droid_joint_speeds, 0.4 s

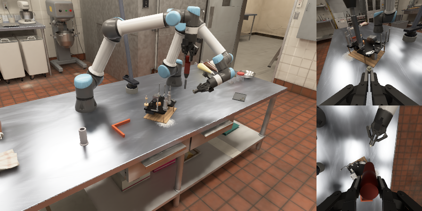R joints 42 27 49 76 90 -49, 479 128 392, 0 -1 -100, 100 1 0, 37. L joints -16 19 110 76 45 22, 499 227 140, -35 -84 -43, -90 42 -10, 4. Camera 1461 -911 775, -68 56 -46, 62 79 4

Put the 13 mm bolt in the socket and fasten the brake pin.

[0.00, 0.00, 0.00, 0.00, 0.00, 0.00, 1.00, 0.22, -0.02, 0.17, 0.00, -0.53, 0.26, 1.00]
